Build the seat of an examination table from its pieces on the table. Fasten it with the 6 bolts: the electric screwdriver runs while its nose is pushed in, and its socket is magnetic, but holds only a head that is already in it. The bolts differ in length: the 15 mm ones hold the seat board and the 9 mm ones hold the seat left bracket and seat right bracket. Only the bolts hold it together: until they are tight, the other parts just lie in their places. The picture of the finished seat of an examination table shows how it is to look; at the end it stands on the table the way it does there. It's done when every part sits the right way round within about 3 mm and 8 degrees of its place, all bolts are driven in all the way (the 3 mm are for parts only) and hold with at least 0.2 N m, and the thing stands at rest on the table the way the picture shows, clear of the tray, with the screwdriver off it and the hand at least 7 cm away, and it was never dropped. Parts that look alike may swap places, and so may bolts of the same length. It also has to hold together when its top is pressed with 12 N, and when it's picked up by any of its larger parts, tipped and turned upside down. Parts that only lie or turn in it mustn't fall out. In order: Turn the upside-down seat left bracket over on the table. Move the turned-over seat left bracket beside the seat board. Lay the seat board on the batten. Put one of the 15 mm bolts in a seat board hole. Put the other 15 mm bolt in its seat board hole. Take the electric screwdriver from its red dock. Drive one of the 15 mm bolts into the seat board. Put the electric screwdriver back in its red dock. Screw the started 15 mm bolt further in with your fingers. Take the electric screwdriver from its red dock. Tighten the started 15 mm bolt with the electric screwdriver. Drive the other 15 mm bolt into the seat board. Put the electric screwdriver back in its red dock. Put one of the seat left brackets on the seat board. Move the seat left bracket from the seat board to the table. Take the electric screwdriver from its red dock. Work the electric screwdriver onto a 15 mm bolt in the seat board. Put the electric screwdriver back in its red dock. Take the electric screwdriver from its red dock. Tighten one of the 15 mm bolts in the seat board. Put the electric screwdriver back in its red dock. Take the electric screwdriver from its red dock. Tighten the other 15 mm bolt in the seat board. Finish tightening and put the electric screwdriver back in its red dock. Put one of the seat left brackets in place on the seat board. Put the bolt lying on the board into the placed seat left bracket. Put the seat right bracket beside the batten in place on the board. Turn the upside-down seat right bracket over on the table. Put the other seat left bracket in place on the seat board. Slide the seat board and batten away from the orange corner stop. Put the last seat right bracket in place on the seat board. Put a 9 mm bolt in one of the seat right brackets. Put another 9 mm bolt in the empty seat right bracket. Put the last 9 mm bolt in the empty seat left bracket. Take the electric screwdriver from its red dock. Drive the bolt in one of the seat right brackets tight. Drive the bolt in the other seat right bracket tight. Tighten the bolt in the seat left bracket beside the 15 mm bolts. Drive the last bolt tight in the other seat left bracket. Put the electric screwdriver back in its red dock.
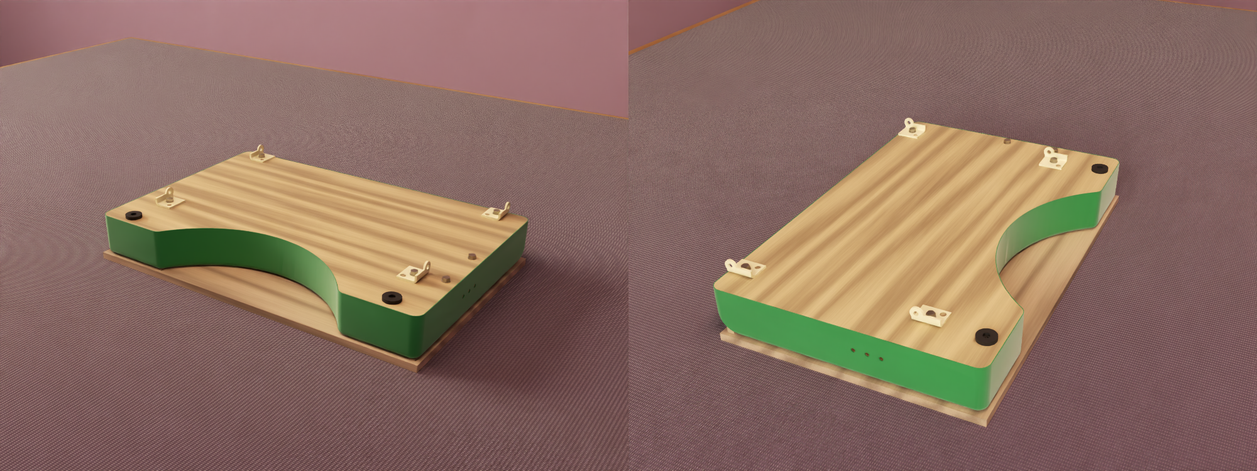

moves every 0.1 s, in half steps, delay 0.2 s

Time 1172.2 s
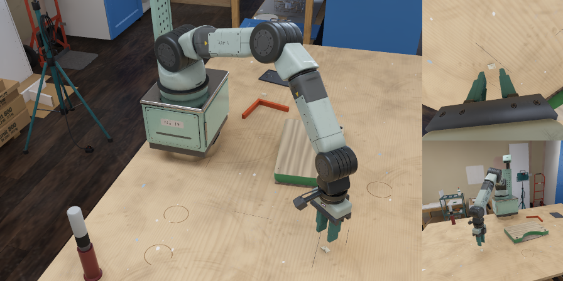C536 R562734464501600500449500586031e532624520

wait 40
R502510499
R502524499
R504538499
R504544499
R504542499
R500532500
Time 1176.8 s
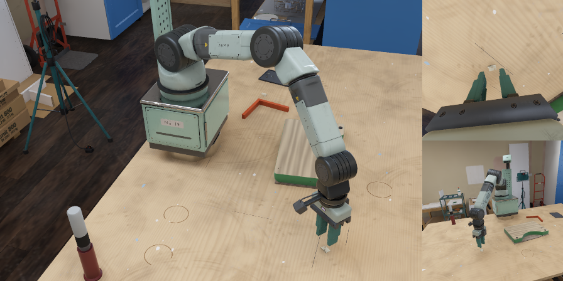C536 R563739464500600500449500586031e533629519

R500524500
R498518501
R500512500
R500508500
R500506500
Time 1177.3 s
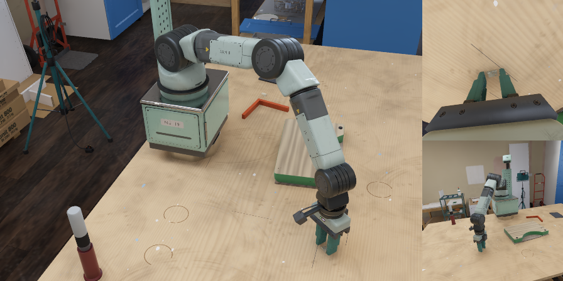C536 R563746464500600500449500586031e533634517

R497504499
R500504500
R500506500
hold
hold
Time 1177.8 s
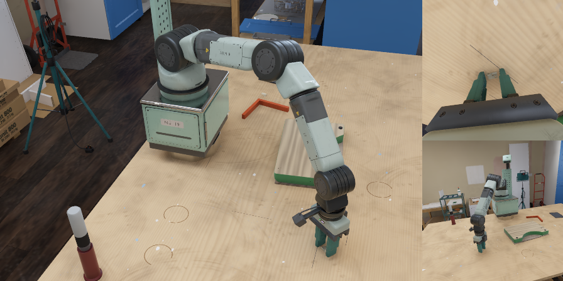C536 R563747464500600500449500586031e533635517

R500502500500500500469
hold
hold
hold
hold
hold
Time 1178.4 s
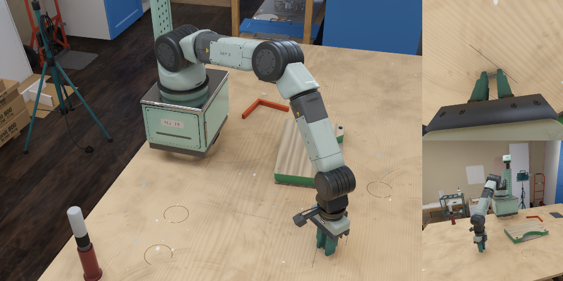C536 R563747464500600500449500586020e533635517

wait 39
R501484504498502501500
R503464514498506501500
R509454543500522500500
R515460579502542499500
R521470601500554500500e538442578
R521476609501558502500
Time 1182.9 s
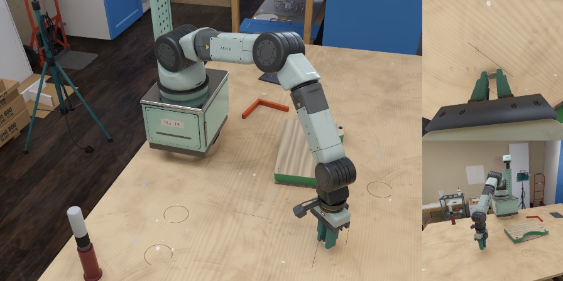C536 R564741470500600500459501591020e535625524

R520482612501560502500
R520482616501560502500
R523482619500560500500
R523482619500560500500e524468598
R523484615502560499500
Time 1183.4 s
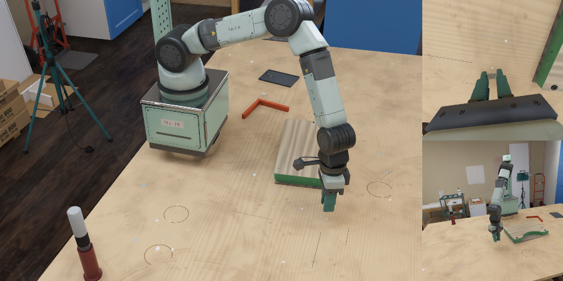C536 R569735498500600499510501599020e544613547

R522484611502558499500
R523482608500560500500e512484602
R523482613501560502500
R521482609501560502500
R521480614500560500500
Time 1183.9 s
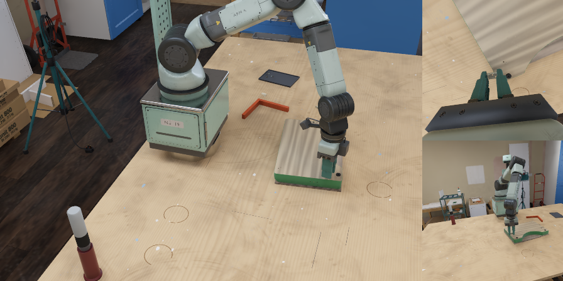C536 R575731527500600499559500580020e547607572

R520480612500560500500
R521480614500560500500e482496606
R523482613500560500500
R526482616502560499500
R526482616502560499500e471510599
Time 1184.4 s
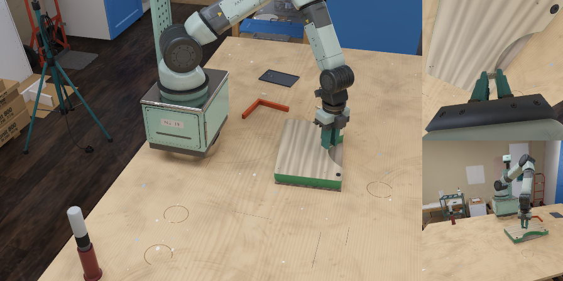C536 R581726556500600499592500539020e544606599

R521480609500558500500
R520482605500556500500
R518486587500550500500
R512504559500534500500
R507518532500518500500
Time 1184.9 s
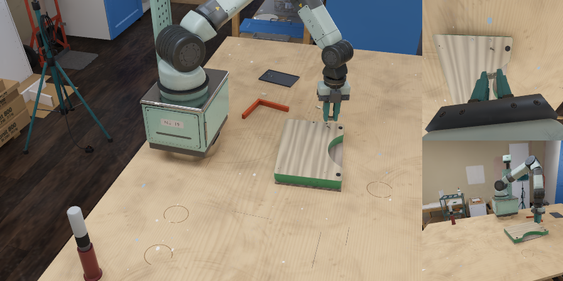C536 R587721584500600500599499489020e536608621

R502518512
hold
hold
hold
hold
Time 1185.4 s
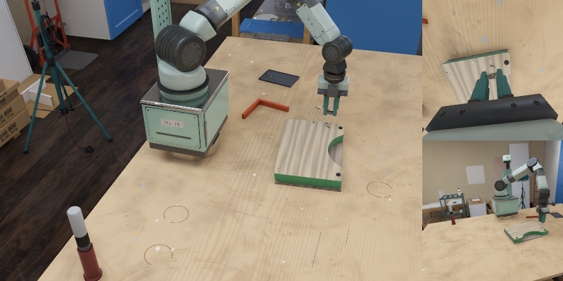C536 R588723591500600500597500477020e536611624

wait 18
R500502500
R499512498
R499526498
R499536498
R497540499
R497538499e512526504
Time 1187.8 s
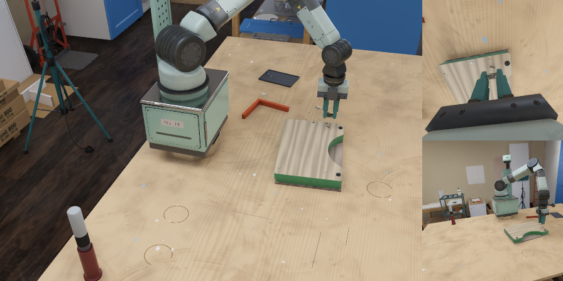C536 R588728591500600500597500477020e538613624

R500530500
R503526501
R502520499
R500514500
hold
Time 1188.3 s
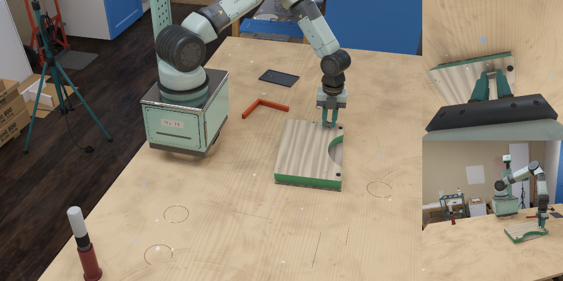C536 R588735590500600500597500477020e541619624

hold
hold
hold
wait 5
R497506499
R497508499
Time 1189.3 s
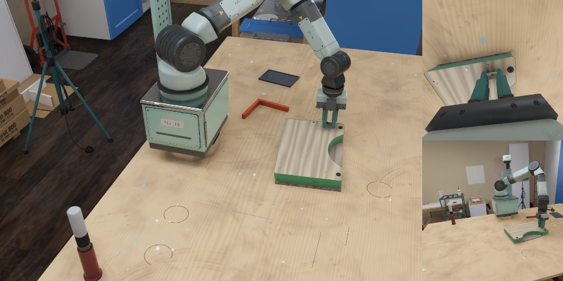C536 R588736590501600500597499477020e541619624

R499510498
R499512498
hold
hold
R497508499
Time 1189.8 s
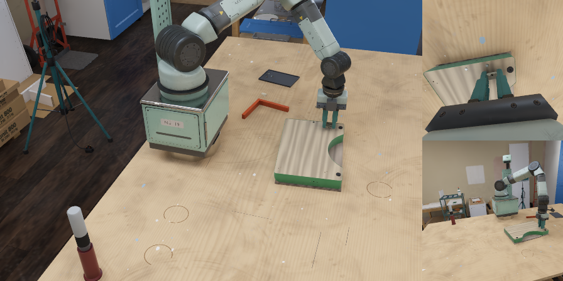C536 R588736590500600500597499477020e541619623

R496508499
R495508498
hold
R497508497
R502504499
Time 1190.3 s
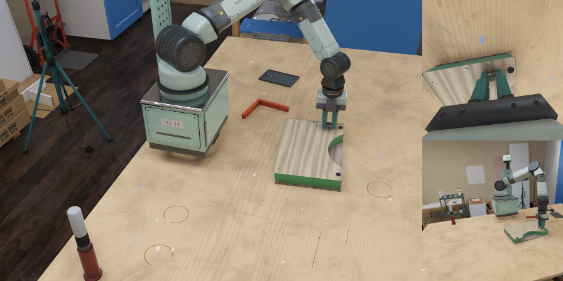C536 R588737590500600500597500477020e542620623

hold
hold
hold
hold
R500504500
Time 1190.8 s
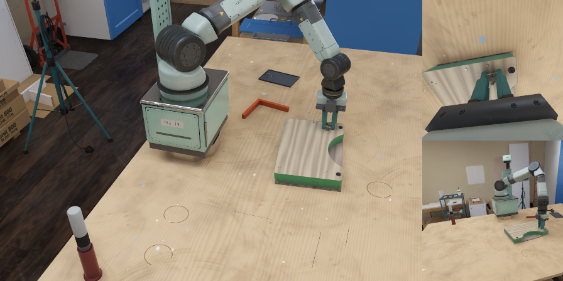C536 R588737590500600500597500477020e542620623

hold
hold
hold
hold
hold
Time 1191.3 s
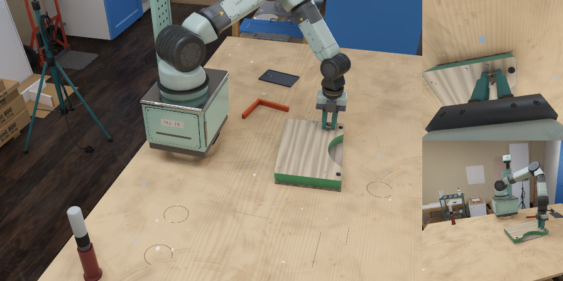C536 R588737590500600500597500477020e542620623

hold
R503502501
hold
hold
R501502502
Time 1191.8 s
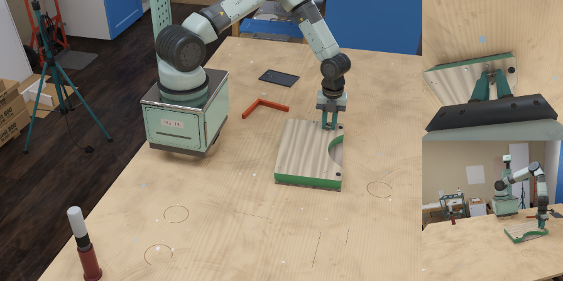C536 R588737590500600500597500477020e542620623

R497502503
hold
R497502499
hold
R501502497
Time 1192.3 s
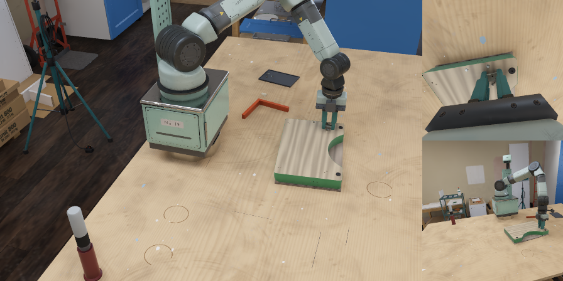C536 R588737590500600500597500477020e541620623

R504502499
R502504499
hold
R501504502
hold
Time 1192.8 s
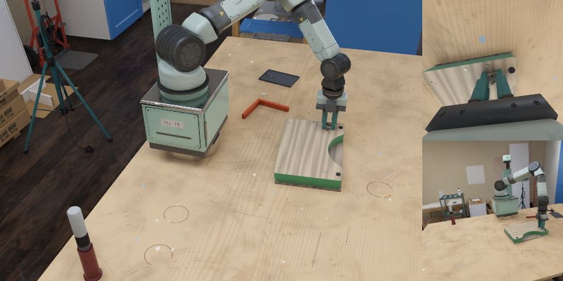C536 R588737590500600500597500477020e542620623

hold
hold
hold
hold
hold
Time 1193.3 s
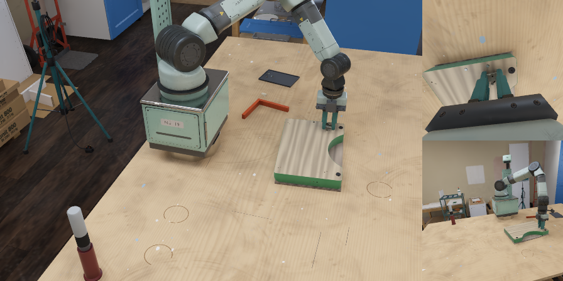C536 R588737590500600500597500477020e542620623

hold
hold
hold
hold
hold
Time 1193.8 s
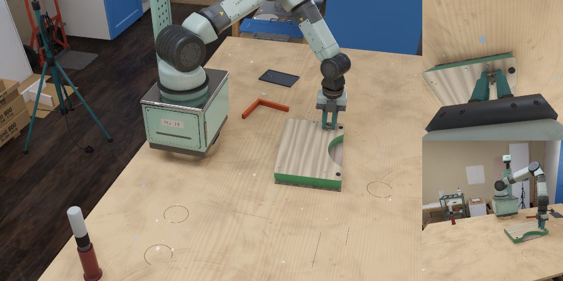C536 R588737590500600500597500477020e542620623

hold
hold
hold
hold
hold
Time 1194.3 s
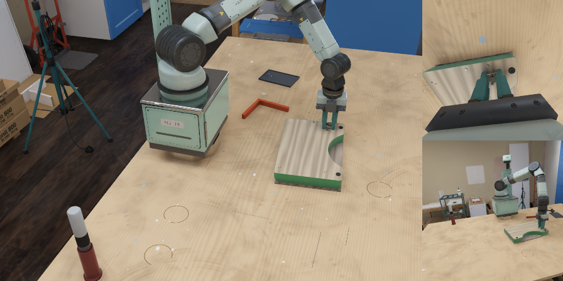C536 R588737590500600500597500477020e542620623

hold
hold
hold
hold
hold
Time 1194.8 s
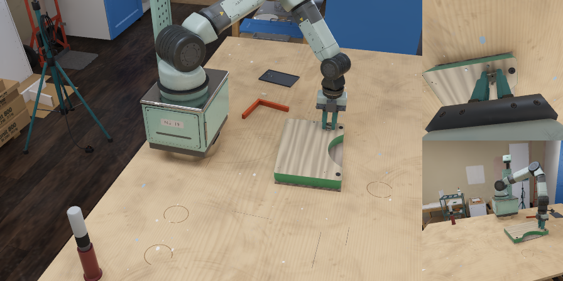C536 R588737590500600500597500477020e542620623

hold
hold
hold
hold
hold
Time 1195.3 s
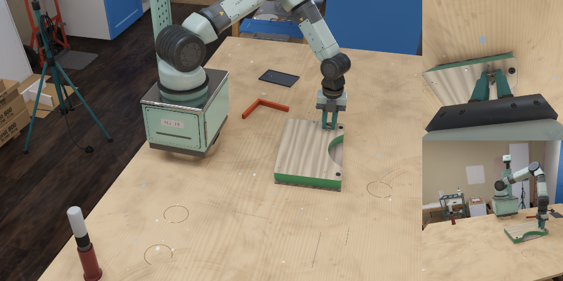C536 R588737590500600500597500477020e542620623

hold
hold
hold
hold
hold
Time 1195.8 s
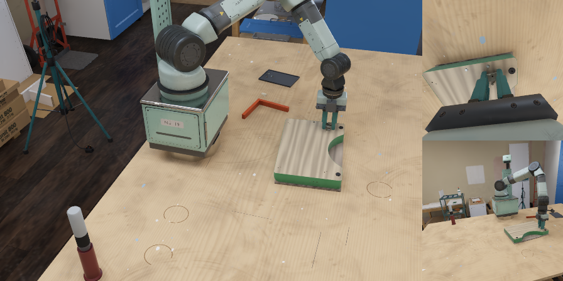C536 R588737590500600500597500477020e542620623

hold
hold
hold
hold
hold
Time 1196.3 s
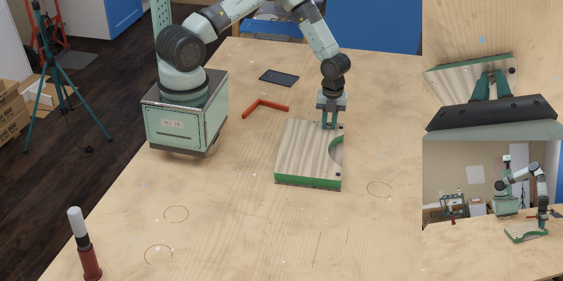C536 R588737590500600500597500477020e542620623

hold
hold
hold
hold
hold
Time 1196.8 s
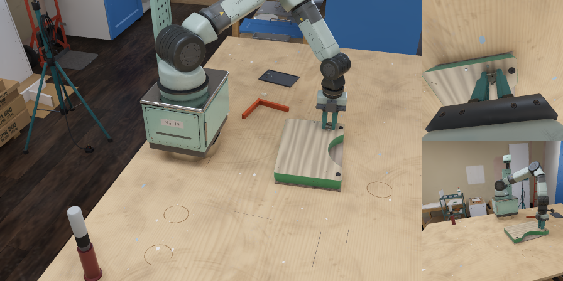C536 R588737590500600500597500477020e542620623

hold
hold
hold
hold
hold
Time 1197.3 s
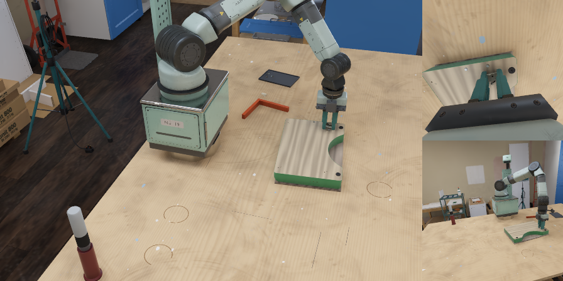C536 R588737590500600500597500477020e542620623

hold
hold
hold
hold
hold
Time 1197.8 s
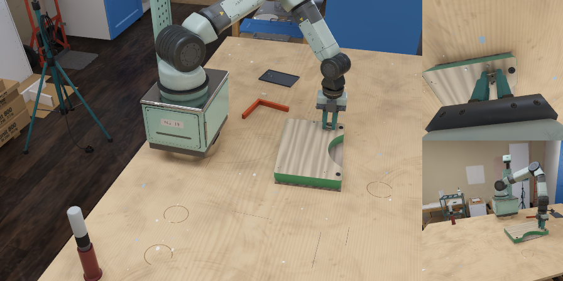C536 R588737590500600500597500477020e542620623

hold
hold
hold
hold
hold
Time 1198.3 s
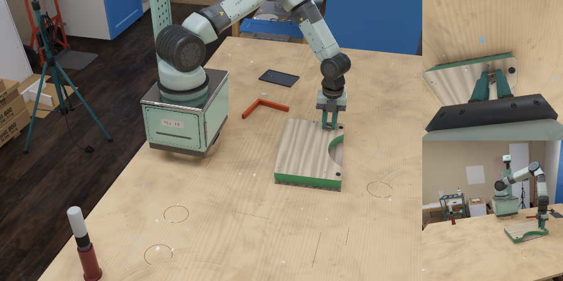C536 R588737590500600500597500477020e542620623

hold
hold
hold
hold
hold
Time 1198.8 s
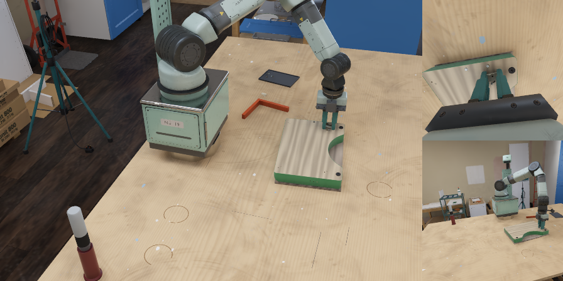C536 R588737590500600500597500477020e542620623

hold
hold
hold
hold
hold
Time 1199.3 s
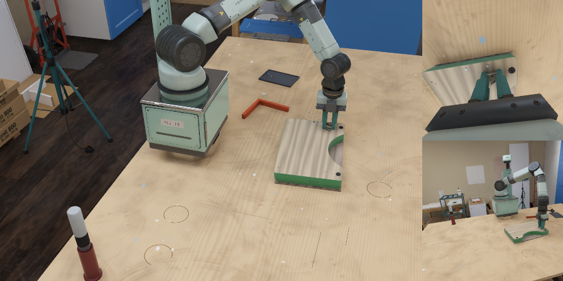C536 R588737590500600500597500477020e542620623

hold
hold
hold
hold
hold
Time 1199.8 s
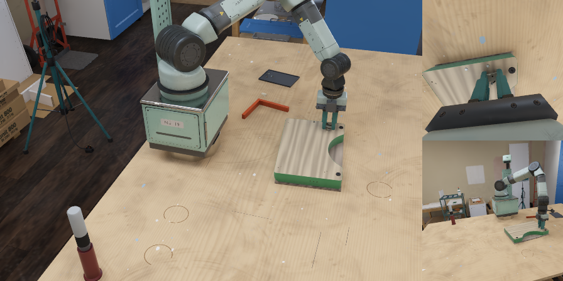C536 R588737590500600500597500477020e542620623

hold
hold
hold
hold
hold
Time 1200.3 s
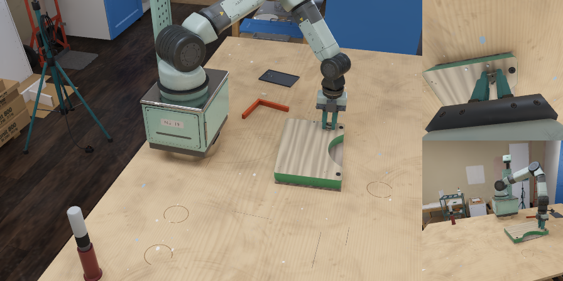C536 R588737590500600500597500477020e542620623

hold
hold
hold
hold
hold
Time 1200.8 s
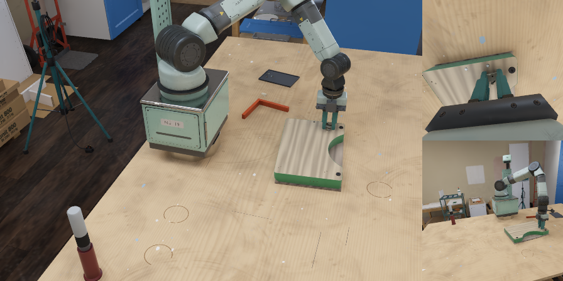C536 R588737590500600500597500477020e542620623

hold
hold
hold
hold
hold
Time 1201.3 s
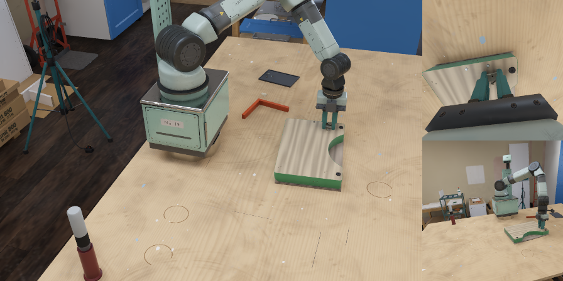C536 R588737590500600500597500477020e542620623

hold
hold
hold
hold
hold
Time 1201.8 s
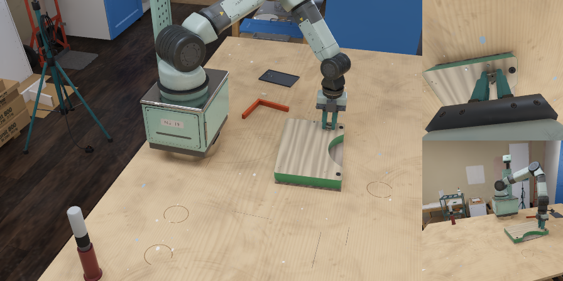C536 R588737590500600500597500477020e542620623

hold
hold
hold
hold
hold
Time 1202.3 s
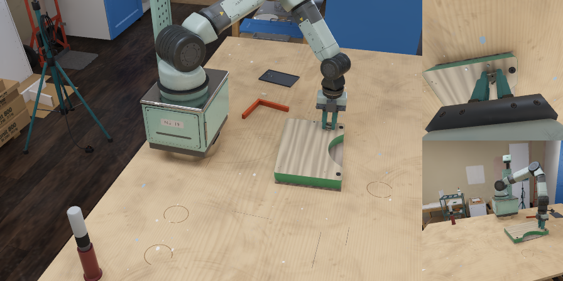C536 R588737590500600500597500477020e542620623

hold
hold
hold
hold
hold
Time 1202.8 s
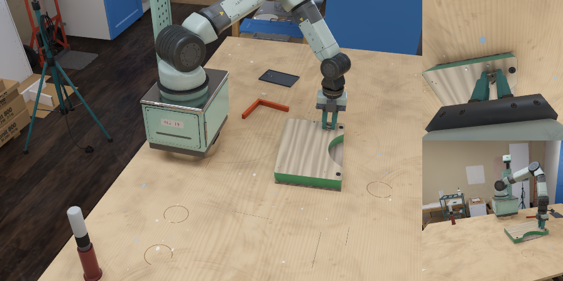C536 R588737590500600500597500477020e542620623

hold
hold
hold
hold
hold
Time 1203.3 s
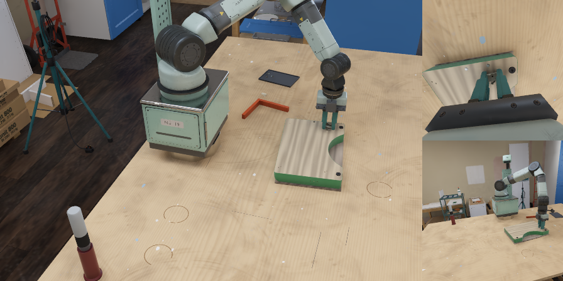C536 R588737590500600500597500477020e542620623

R500500500
R499492498
R499478498
R500464500
R500456500
